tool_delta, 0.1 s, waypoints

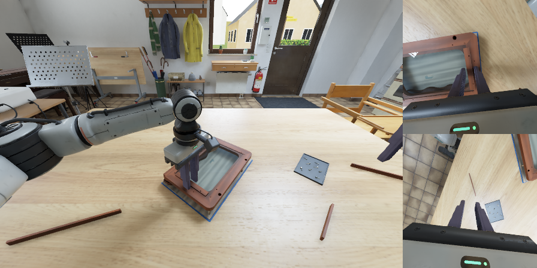R 400 205 210, 0 100 0, -31 0 95, 30. L -35 382 305, 0 100 0, -62 0 -79, 25. Base. Camera 441, 0 55 84, 100 0 0

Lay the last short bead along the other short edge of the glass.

R505502521500501499490 L497504481500500499500 B500500500
